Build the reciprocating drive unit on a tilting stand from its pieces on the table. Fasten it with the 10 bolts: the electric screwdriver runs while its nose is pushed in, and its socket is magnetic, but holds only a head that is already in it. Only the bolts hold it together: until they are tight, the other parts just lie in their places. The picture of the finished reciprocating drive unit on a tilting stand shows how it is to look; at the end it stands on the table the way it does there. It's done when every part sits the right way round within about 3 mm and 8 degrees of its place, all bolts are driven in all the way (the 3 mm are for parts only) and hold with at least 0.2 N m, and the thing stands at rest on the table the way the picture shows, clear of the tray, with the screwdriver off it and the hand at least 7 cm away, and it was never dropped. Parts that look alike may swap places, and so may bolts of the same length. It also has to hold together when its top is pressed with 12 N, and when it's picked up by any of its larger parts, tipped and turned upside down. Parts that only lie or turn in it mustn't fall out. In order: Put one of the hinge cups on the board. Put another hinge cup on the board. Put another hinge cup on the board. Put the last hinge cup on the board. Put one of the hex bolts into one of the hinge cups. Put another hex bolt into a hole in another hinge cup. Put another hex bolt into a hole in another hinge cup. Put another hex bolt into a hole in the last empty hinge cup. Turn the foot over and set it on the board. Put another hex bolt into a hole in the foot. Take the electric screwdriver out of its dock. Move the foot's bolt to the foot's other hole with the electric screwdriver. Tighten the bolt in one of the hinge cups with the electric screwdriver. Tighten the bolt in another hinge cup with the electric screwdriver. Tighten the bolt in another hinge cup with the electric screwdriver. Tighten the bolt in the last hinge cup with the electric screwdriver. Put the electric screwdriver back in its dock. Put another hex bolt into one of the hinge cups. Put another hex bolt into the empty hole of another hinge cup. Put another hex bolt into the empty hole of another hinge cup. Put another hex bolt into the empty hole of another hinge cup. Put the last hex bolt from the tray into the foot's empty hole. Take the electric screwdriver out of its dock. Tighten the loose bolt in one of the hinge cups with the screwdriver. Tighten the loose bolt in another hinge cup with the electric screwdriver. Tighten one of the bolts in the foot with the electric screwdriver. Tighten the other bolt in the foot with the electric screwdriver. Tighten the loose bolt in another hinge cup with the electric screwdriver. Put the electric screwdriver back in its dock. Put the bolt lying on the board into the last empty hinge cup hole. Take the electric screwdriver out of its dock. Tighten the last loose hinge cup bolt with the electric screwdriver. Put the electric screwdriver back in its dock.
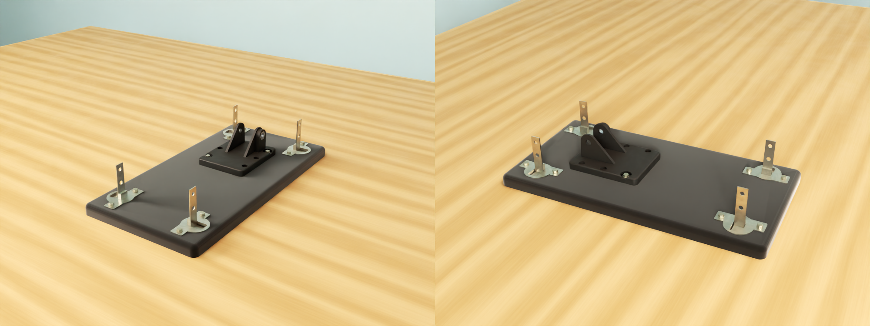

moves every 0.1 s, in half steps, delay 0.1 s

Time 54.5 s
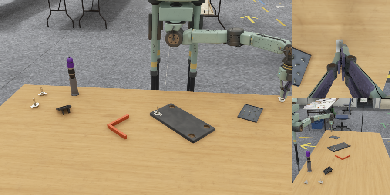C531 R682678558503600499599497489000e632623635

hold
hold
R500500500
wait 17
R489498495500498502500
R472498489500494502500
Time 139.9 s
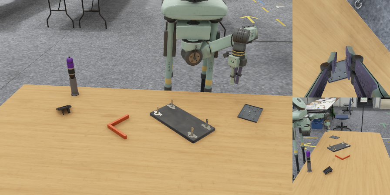C531 R620665570499600500579500561031e657625650

R545516435500500500540
R555520419500502500534
R561522412e501508436
R562518416
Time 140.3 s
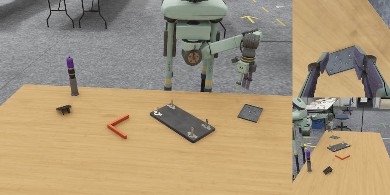C531 R630669556499600501580501561063e658628639

R555514421
R540508440499500498500
R524504463
R510500484
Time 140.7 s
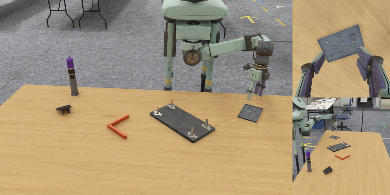C531 R639671542499600501580500560070e658629628

R503498495
hold
hold
hold
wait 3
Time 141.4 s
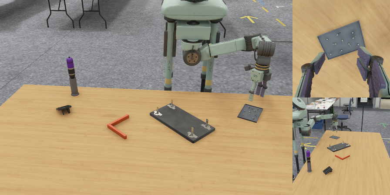C531 R639670542500600500580500561070e658629628

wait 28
R500502500500504500460
R498504500500514500460
R497508497500526500460e500504498
R493514496500542500460
R491518496500556500460
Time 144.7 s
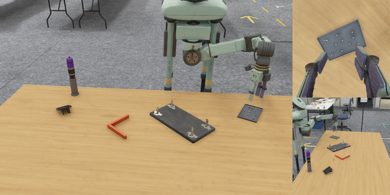C531 R638672542500600500589500545046e658631628

R489522493500564500465e504516493
R489524493500568500500e499494498
R489524493500568500500e498494500
R491524494500568500500
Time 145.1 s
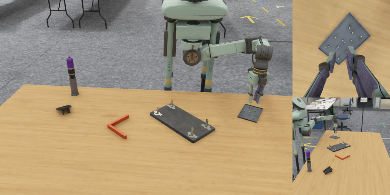C531 R636676541500600500600500506015e658632627

R492522492500568500500
R492520492500566500500e504522491
R492522492498564500500
R491526494500556500500
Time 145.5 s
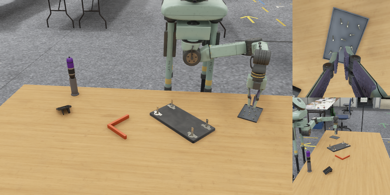C531 R634681539500600500589500455011e659637624

R493532496500540500500
R497530497500524500500
R499526498e501510502
R499520498
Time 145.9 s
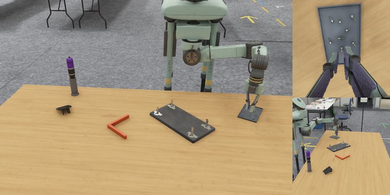C531 R633687538500600500578500437011e659641624

R498512500500500500500
R500504500
hold
hold
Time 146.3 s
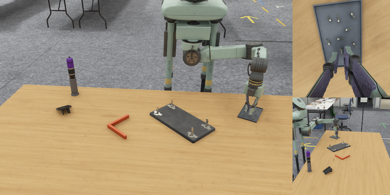C531 R633689538500600500578500437011e659641624

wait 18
R500504500500498500500
R502510500500496500500
R502518500500494500500
R502520500500492500500
R502518500
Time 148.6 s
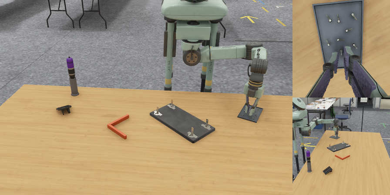C531 R633692538500600500580500441011e659643624

R502510500
R500506502
hold
R500502500500500500488
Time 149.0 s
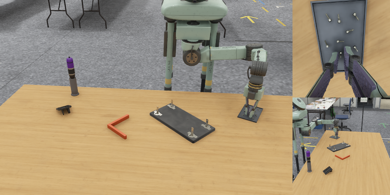C531 R633693538500600500581500441011e660644624

hold
hold
hold
hold
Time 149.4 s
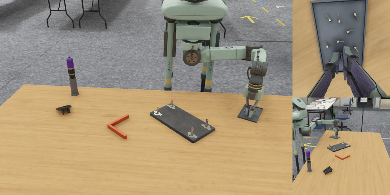C531 R634694538500600500581500441006e660644624

hold
hold
hold
hold
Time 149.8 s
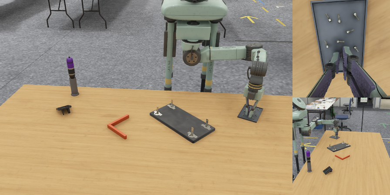C531 R634694538500600500581500441006e660644624

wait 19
R500496500
R500490500
R498476500
R494462501e496474499
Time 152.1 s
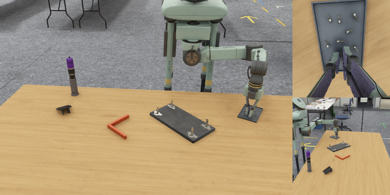C531 R633690538500600500581500441006e660643624

R475450502
R452450503
R426452500
R408456498e484468463
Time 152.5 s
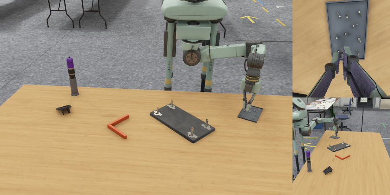C531 R625681539500600500581500441006e658637621

R396456497500502500500
R391458500e477464453
R393464498
R394470496501502502500e470468445
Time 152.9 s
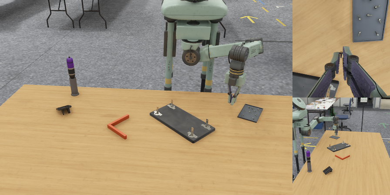C531 R603673539501600500580499441006e653630612

R392478494
R391484492
R390492496500502500500e458478438
R391498500
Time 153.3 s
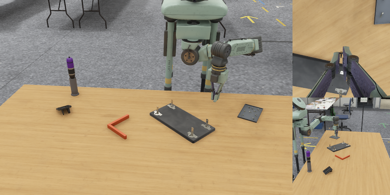C531 R581669538501600500580500440006e645625599

R392500502500502502500e452478443
R391498500
R398498497
R394500496500502500500e436484441
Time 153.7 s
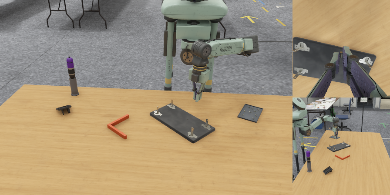C531 R556669538500600501579500439006e634621586

R394502495
R390502494e426504434
R390502494500502502500e424520432
R390500496
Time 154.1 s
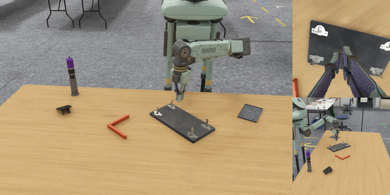C531 R536669537501600501578500438006e618621573

R389498497
R393500498
R392502496498502501500e407494467
R388504495
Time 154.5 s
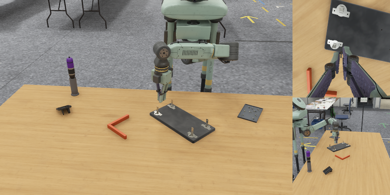C531 R514670537500600501578500437006e599621564

R385508498e398498473
R386512503500502502500
R386516501
R393518498e400510490
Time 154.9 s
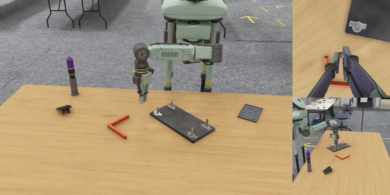C531 R490672537500600501577500436006e577622559

R404516497
R416510498498502501500
R445508499
R472506497
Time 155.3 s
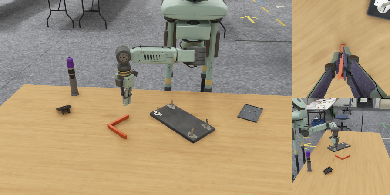C531 R473674537501600501576500435006e560624559

R491504496
hold
hold
hold
hold
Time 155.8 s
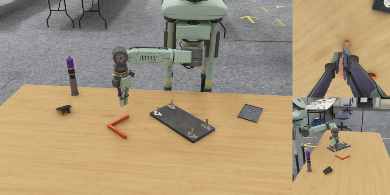C531 R472675537500600500576500436006e559625559

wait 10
R502508499
R506522493
R507540489e507512496
R505552487
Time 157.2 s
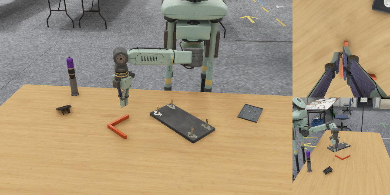C531 R473677536500600500576500436006e560626558

R502552492
R503542495
R500528498
R500512498
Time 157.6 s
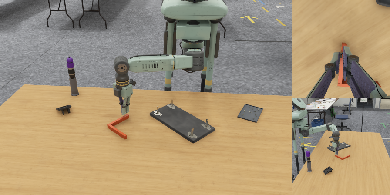C531 R473687534500600500576500436006e561630557

R500504500
R500500500
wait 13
R500500500500498500500
R500502500500494500500
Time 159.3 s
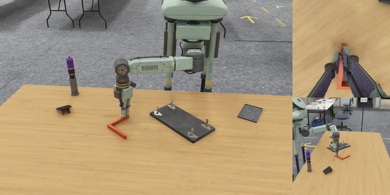C531 R473688534500600500576500436006e561631557

R500504500500490500500
R502506500500488500500
R502506499500490500500
R502506499500494500500
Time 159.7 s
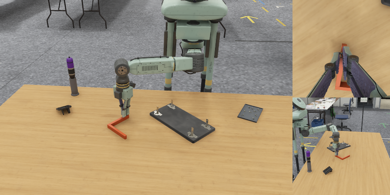C531 R473689534500600500581500441006e561631557

hold
hold
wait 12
R500502498500500500515
R500502498500500500506
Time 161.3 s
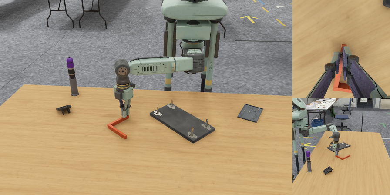C531 R474689534500600500582500442006e561631557

hold
R500500500
hold
R498498500
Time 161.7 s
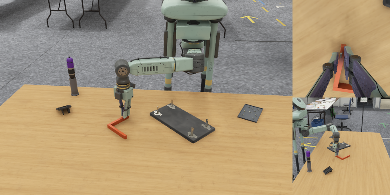C531 R474689534500600500582500442012e561631557

R498492500
R500482500e497484503
R500472500500504500500
R501470502495516503500
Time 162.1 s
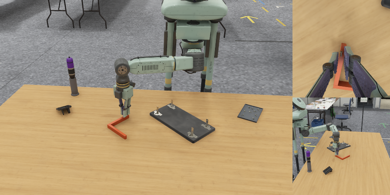C531 R474685534500600500581500441012e561629557

R501476502490528506500
R505486503484544508500
R505496503479556509500e546494499
R507502506475562510500
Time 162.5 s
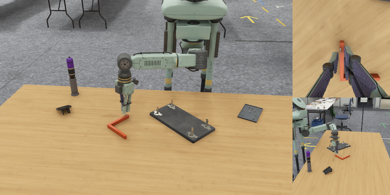C531 R474683534493599491561497421012e567627557

R507502506473562508500
R504502507472562505500e545500503
R502502507470560503500
R502502507469560501500
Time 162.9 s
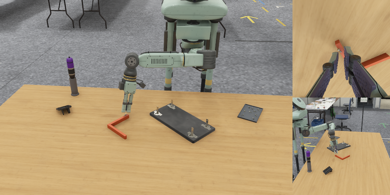C531 R475683536481595476522481404012e577627557

R503502505467558498500e538496505
R503504503466558496500
R505504505462558495500
R505502505463556493500e535492507
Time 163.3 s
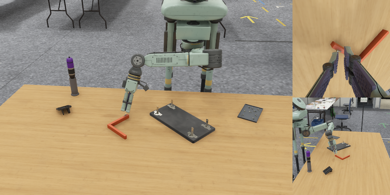C531 R476684537469587462478454414012e584627558

R505502505459554490500
R503502505459552490500e528500505
R503504505458550488500e529522499
R505502503456548485500
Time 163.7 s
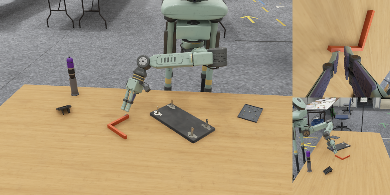C531 R477684538461578452450438440012e591627559

R503500505455546483500
R505502505451546482500
R507504506451544480500e522512503
R507504506451540480500
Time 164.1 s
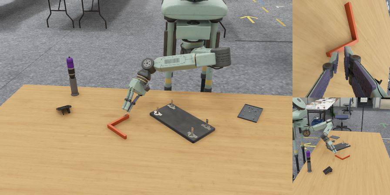C531 R478685539451564440426433488012e595627560

R505502503450538477500
R503498505446536476500e506498501
R502500507447534474500e507516496
R502502507447530474500
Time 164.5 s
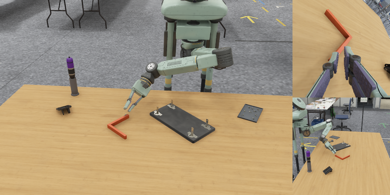C531 R479685540444549432419450531012e597628560

R503502505445528472500e497504497
R504500507443526472500e497510495
R507502506444524470500
R503506503452518476500
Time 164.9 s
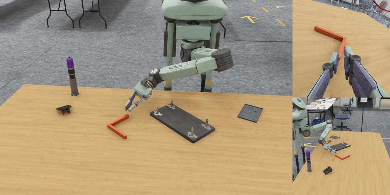C531 R480685541440532427421485559012e595629560

R500510500462514480500
R497518495476508488500
R495522495
R496516493499500498500
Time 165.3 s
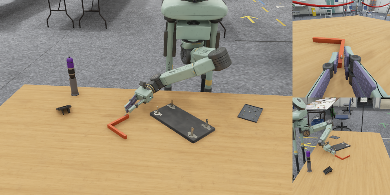C531 R479689541438525426423499564012e592629559

R497508495
R498502500500500500500
hold
R500500500
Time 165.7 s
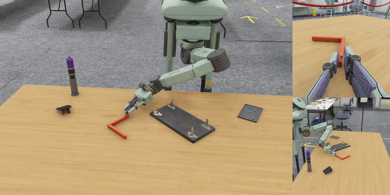C531 R479690540438526426423500564012e591630558

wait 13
R497502497500498500500
R493502494500496500500
R491504494500494500500
R492504492500492500500
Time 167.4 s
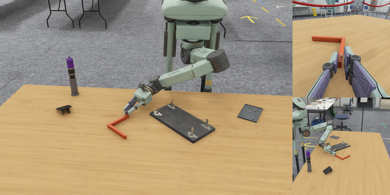C531 R478690539440526424422500562012e589631558

R492504492
R493502494
hold
R499500498
